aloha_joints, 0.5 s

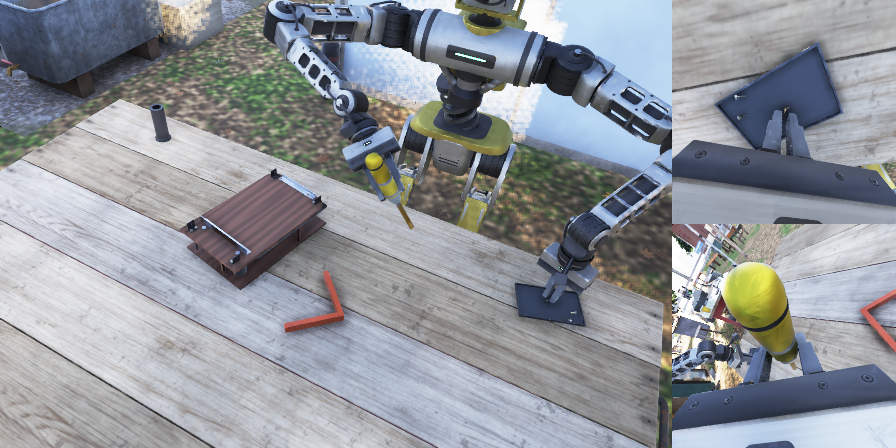R joints 101 46 -111 114 64 -18 68, 501 -30 256, 49 71 -51, 51 -70 -50, 33. L joints 70 70 -97 101 -103 66 10, 390 364 24, 0 0 -100, -42 -91 0, 8. Torso joints 404. Base. Camera 1273 182 921, -66 -28 -70, -44 90 6
[1.214, 1.221, -1.691, 1.764, -1.791, 1.152, 0.167, 0.07, 1.767, 0.807, -1.934, 1.982, 1.114, -0.319, 1.181, 0.30, 0.404, 0.000, 0.000, 0.000]

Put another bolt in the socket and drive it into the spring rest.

[1.196, 1.207, -1.696, 1.745, -1.800, 1.129, 0.164, 0.08, 1.768, 0.808, -1.933, 1.984, 1.113, -0.319, 1.182, 0.22, 0.404, 0.000, 0.000, 0.000]
